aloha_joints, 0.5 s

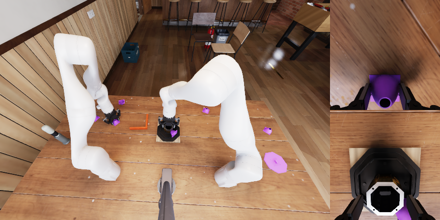R joints 68 35 28 106 -23 44 -27, 351 0 94, 0 0 -100, 0 -100 0, 69. L joints 1 38 22 123 -32 25 -6, 415 420 23, 0 0 -100, 78 -62 0, 46. Camera -85 4 819, 62 3 -79, 5 -100 0
[0.026, 0.659, 0.384, 2.138, -0.565, 0.444, -0.099, 0.54, 1.185, 0.613, 0.495, 1.851, -0.400, 0.774, -0.476, 0.80]

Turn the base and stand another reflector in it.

[0.041, 0.554, 0.410, 2.105, -0.490, 0.590, -0.079, 0.47, 1.183, 0.540, 0.513, 1.830, -0.369, 0.848, -0.487, 0.64]
